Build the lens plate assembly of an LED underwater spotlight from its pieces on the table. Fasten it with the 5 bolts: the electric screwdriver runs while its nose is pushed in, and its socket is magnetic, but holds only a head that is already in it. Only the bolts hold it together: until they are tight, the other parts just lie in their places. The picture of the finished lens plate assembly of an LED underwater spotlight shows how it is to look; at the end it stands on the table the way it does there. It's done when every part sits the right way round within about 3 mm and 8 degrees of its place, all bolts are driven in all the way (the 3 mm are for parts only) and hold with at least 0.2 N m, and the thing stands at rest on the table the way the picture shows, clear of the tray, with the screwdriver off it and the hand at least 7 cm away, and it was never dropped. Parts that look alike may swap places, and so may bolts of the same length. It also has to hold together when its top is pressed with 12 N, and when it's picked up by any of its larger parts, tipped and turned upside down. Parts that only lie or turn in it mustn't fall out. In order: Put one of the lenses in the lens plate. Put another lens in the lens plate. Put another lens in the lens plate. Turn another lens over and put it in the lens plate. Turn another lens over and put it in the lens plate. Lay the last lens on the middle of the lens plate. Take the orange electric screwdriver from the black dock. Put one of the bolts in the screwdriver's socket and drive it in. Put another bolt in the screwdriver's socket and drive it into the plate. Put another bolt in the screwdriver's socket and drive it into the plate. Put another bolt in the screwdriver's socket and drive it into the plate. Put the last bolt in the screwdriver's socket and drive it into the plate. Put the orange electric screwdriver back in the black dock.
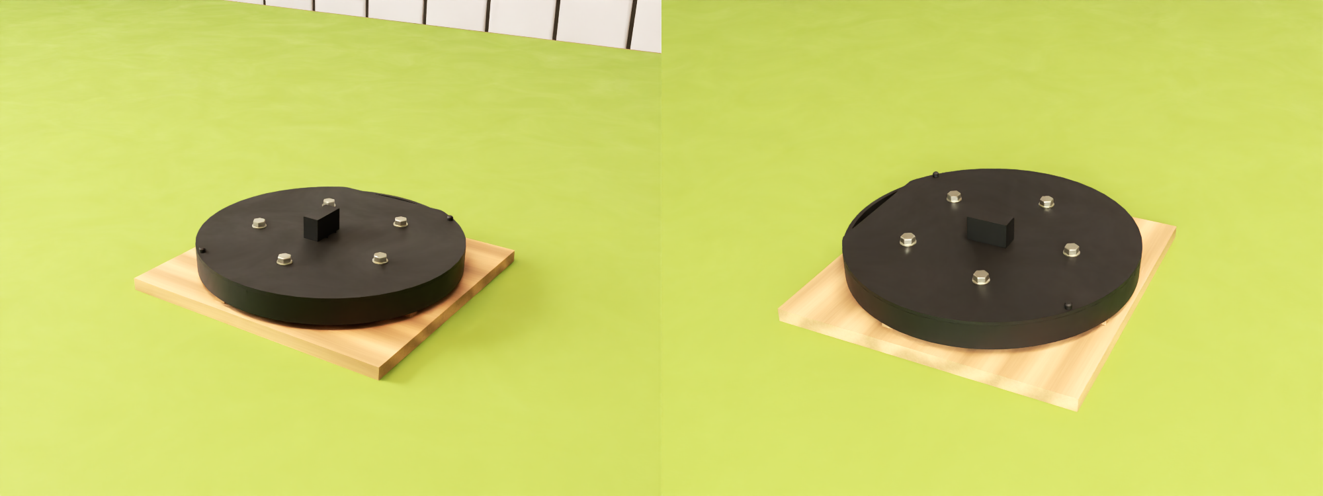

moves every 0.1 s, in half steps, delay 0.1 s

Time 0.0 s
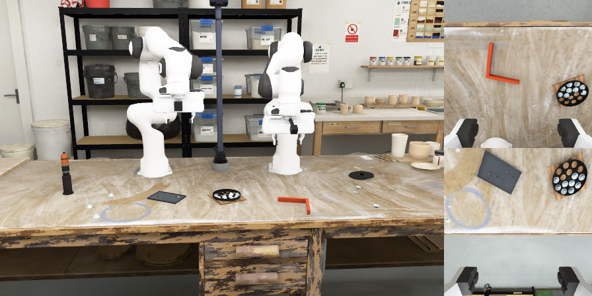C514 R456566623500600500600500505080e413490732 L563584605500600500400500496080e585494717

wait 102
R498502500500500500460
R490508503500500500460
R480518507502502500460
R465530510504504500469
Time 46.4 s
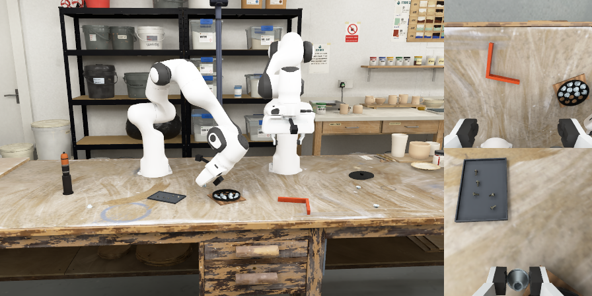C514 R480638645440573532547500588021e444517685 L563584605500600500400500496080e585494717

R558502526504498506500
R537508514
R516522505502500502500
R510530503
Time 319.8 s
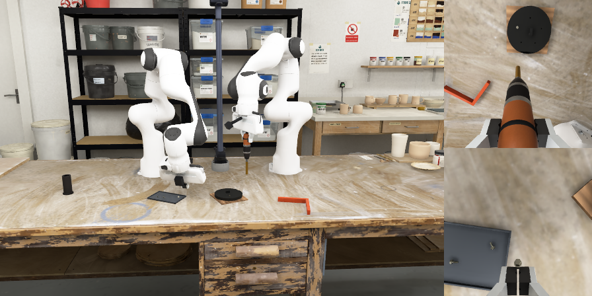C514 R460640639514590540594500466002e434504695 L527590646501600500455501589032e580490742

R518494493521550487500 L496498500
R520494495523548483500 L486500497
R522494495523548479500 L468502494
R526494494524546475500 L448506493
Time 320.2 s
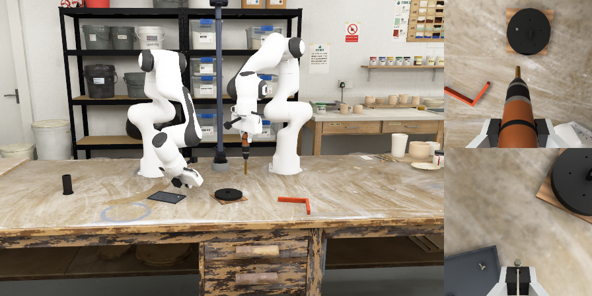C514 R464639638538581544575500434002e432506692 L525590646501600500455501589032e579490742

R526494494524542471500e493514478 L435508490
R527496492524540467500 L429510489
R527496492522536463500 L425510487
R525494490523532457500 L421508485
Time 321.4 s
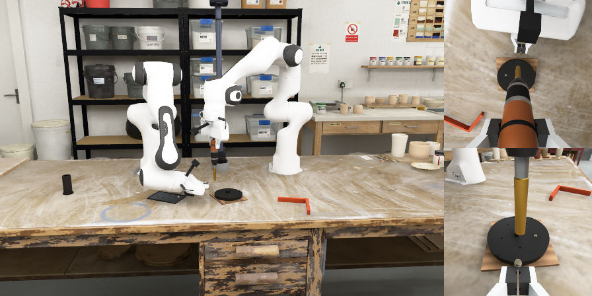C514 R485638637591524533534500406002e428519675 L491595639501600500455500589032e572497714

R522508507 L500500500
hold
hold
hold
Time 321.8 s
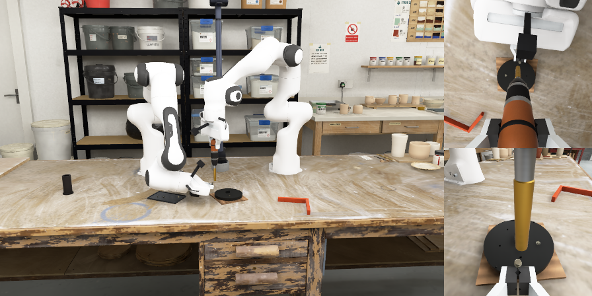C514 R489639639591524533534500406002e430519675 L491595639501600500455500589032e572497714

hold
hold
hold
R502500500
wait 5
L496498500
L490500499
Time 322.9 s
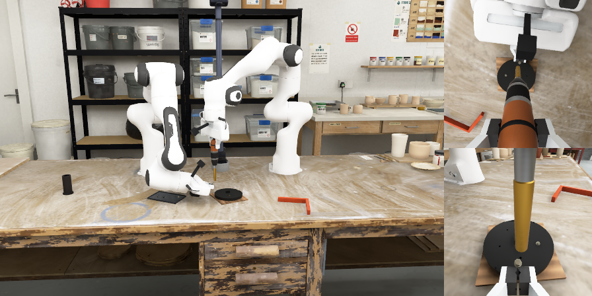C514 R489639639591524533534500406002e430519675 L491595639501600500455501589032e572497714

L486502501
L486504501
L490504499
R498498500 L496504500
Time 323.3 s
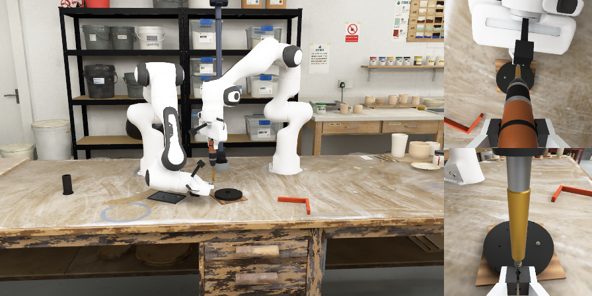C514 R489639639591524533534500406002e430519675 L489596639501600500455501589032e571498713

L500502500
R500500500500502500500 L500500500
hold
hold
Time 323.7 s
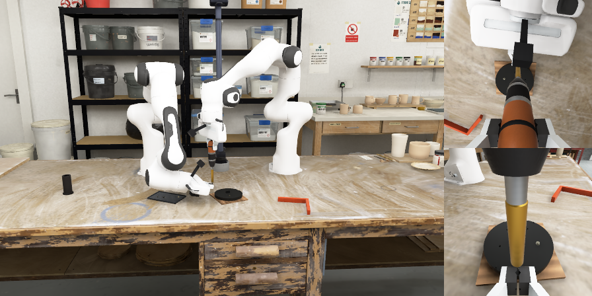C514 R489639639591524532533500406002e430519676 L488597639501600500455501589032e571498712

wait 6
L502498500
hold
L502500500
L500502500
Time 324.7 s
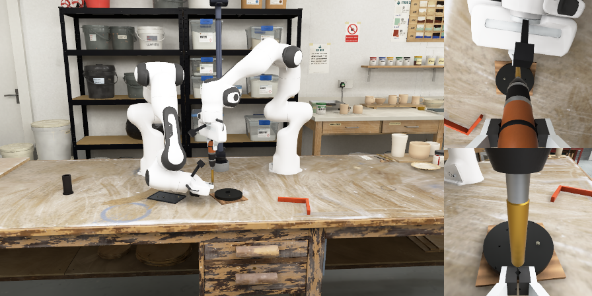C514 R489639639592524532533500406002e430519676 L489597639501600500455501589032e571498712

L500502500
L500502502
hold
L500500502
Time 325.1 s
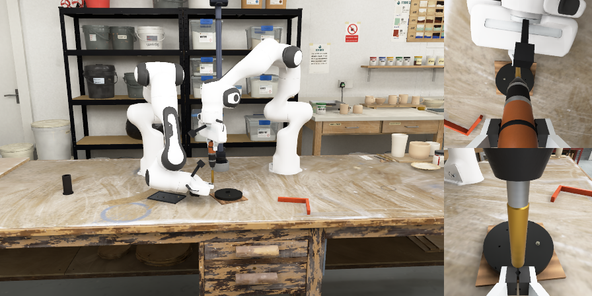C514 R489639639592524532533500406002e430519676 L489597639500600500455501589032e571498712

R500498500
hold
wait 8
L500500500502488500500
L500500502502472500500
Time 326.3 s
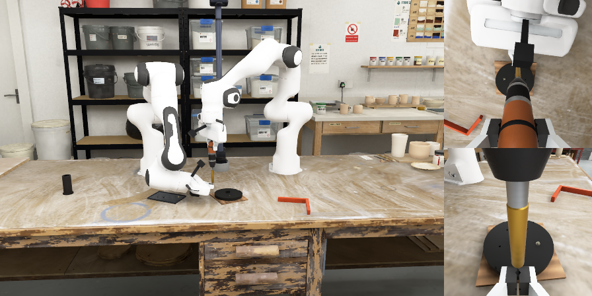C514 R489639639592524532533500406002e430519676 L489597639501600499455501589032e571498712

L498500502500450500500
L498502502500434500500
L498502500502426500500
L498502500502424502500
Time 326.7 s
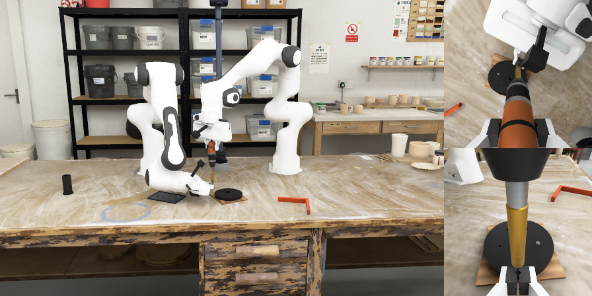C514 R489639639592525532533500406001e430519676 L489597639501600499424501565032e570498713

L498502500502424502500
L498500500502424502500
L498502500502424502500
L498502502500424500500
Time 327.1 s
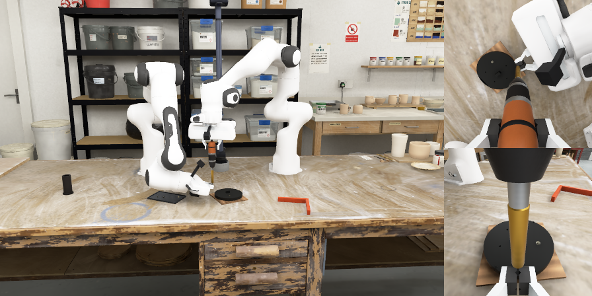C514 R489639639592524532533500406002e430519676 L489597639501600500401501513032e570498713

L498502502500428502500
L500500500502436502500
L500500498502452502500
L498500500502470502500
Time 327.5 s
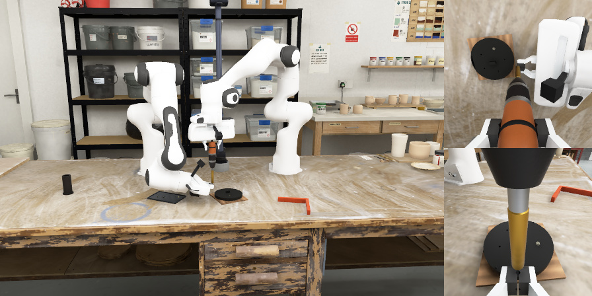C514 R489639639592524532533500406001e430519676 L489598639501600500407501464032e569498714

L498500500502486502500
R500500500
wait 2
L500500500500500502500
hold
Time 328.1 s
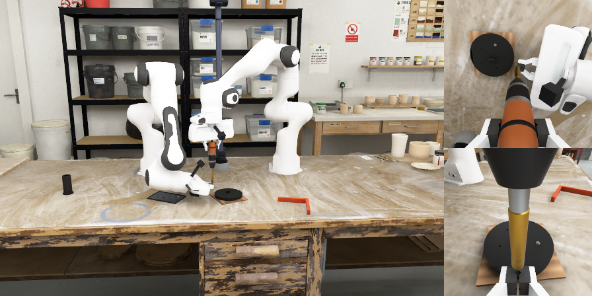C514 R489639639592524532533500406002e430519676 L489598639501600500411501455032e569498713

hold
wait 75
R500500500500500500514
hold
hold
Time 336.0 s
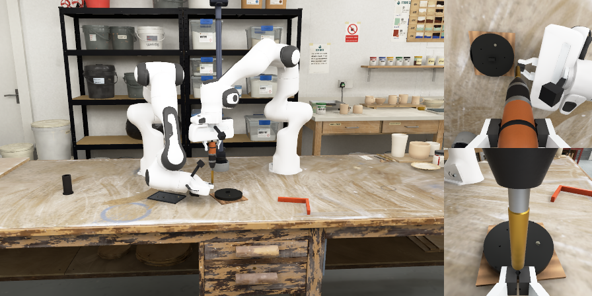C514 R489639639592524532533500406002e430519676 L489598639501600500411501455032e569498713

L500498500
hold
hold
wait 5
L504498500
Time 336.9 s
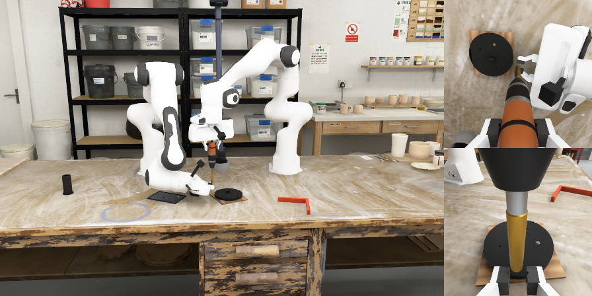C514 R489639639592524532533500406016e430519676 L489598639500600500411500455032e569498713

L512496505
L523494510
L539494519
L552498527
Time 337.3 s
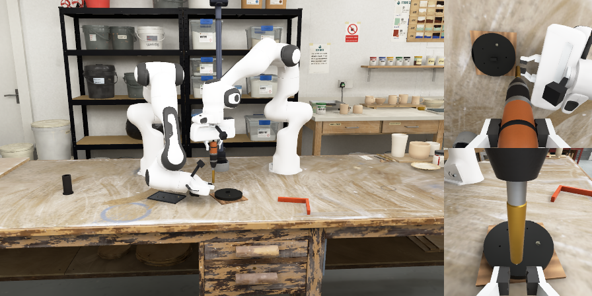C514 R489639639592524532533500406016e430519676 L491598640500600500411500455032e570497715

L564506540
L569512547
L565516544
L554520536
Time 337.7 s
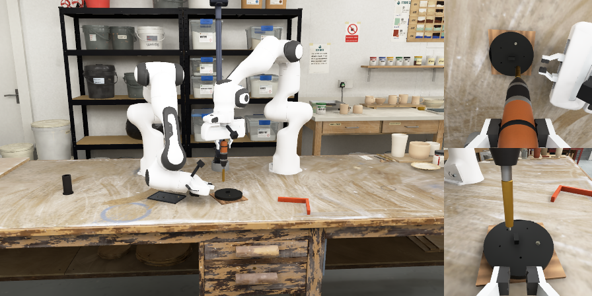C514 R489639639592524532533500406016e430519676 L503599648499600500411499455032e575493726

L535526522
L515530509
L504530504
L500522502
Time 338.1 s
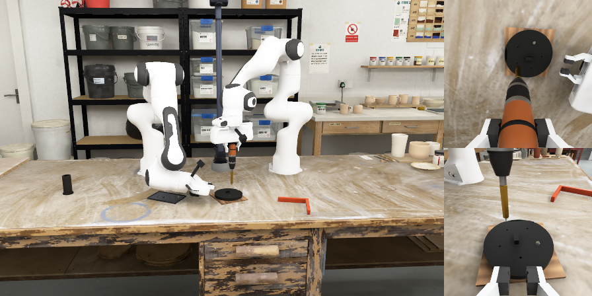C514 R489639639592524532533500406016e430519676 L511604653500600500411500455032e577492730

L500514502
R500500500 L500508502
L500508502
L498506500
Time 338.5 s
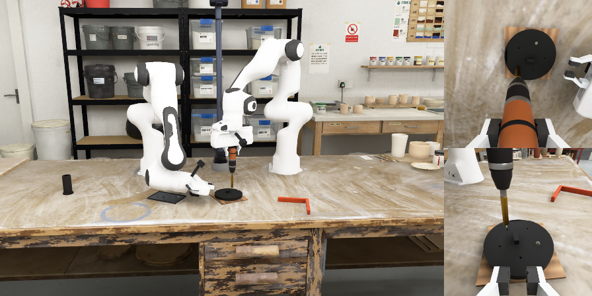C514 R489639639592524532533500406016e430519676 L511608653500600500411500455032e576492728

hold
hold
hold
hold
hold
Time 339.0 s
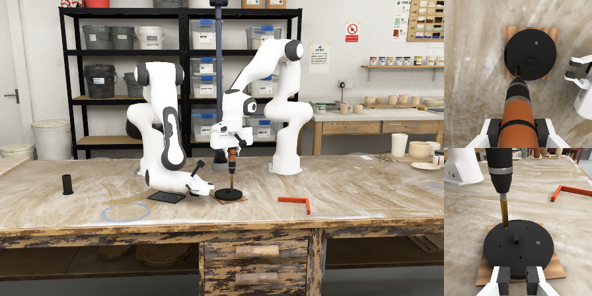C514 R489639639592524532533500406016e430519676 L511609653500600500411500455032e576493727

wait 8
L502500498
hold
L502502498
hold
hold
hold
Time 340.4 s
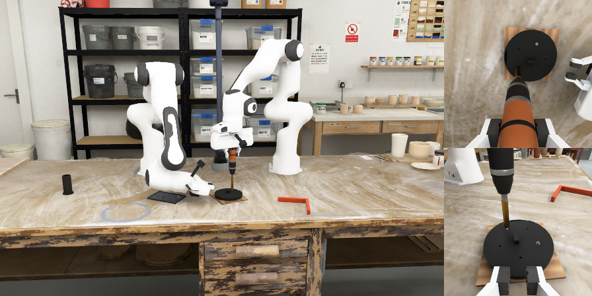C514 R489639639592524532533500406016e430519676 L511610653500600500411500455032e575493727

L500500502
hold
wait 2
L500500500
hold
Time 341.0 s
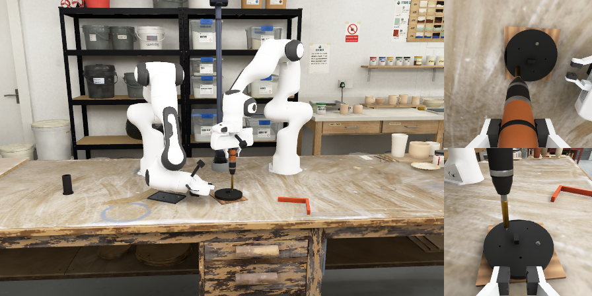C514 R489639639592524532533500406016e430519676 L511610653500600500411500455032e575493727

L502502500
L502504500
hold
hold
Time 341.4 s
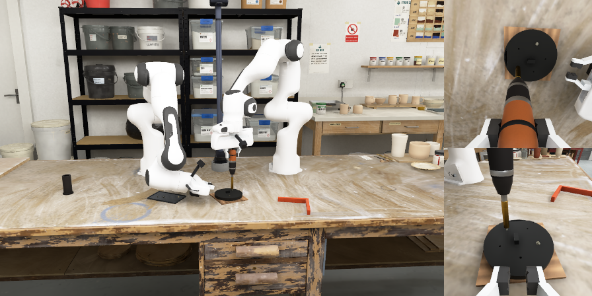C514 R489639639592524532533500406016e430519676 L512610653500600500411500455032e575493727

hold
hold
hold
hold
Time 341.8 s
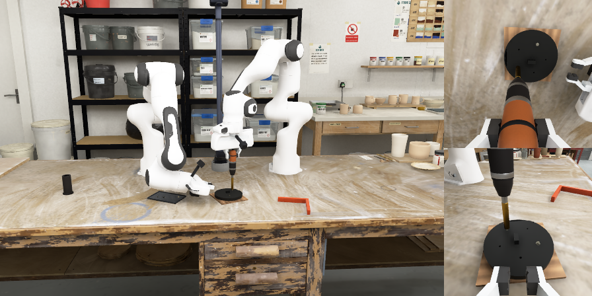C514 R489639639592524532533500406016e430519676 L512611653500600500411500455032e575493727

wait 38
R500500500500500500494
R504500502500500502500 L500500500
R510502505498500506500 L500504500
R522506507495500514500 L500506500
R529508510493500520500 L500504500
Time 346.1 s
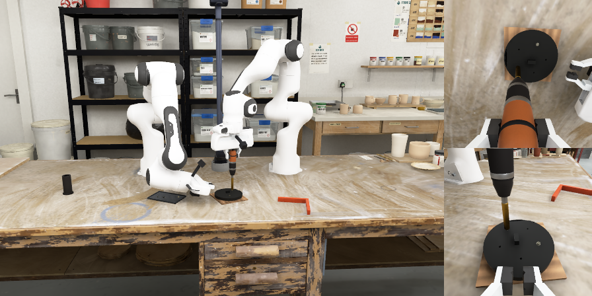C514 R490639639591526532533500406010e431519676 L512611653500600500411500455032e575493726

R535510512490500523500 L502506500
R533512510490500523500 L502508502
R529514510495500518500 L502508502
R524514508495500512500 L500508502
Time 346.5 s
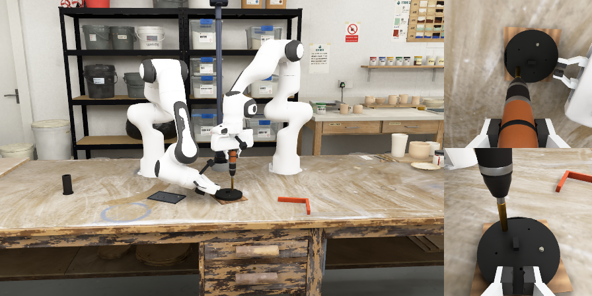C514 R496641641586541530533500406010e435515681 L512611653500600500411500455032e575493726

R518516507 L500510502
R514516505
R510516505
R508510503 L502510502
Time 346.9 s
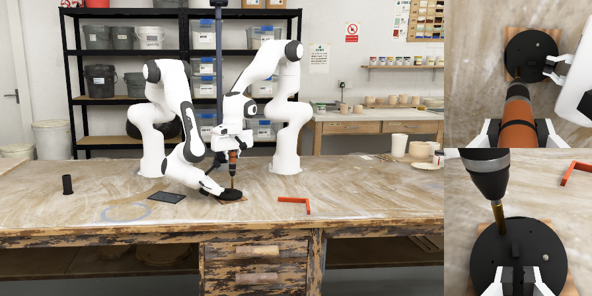C514 R500644643584546529533499406010e438516682 L512612653500600500411500455032e575493725

R504508502
R500506500
R500506500
R500504498
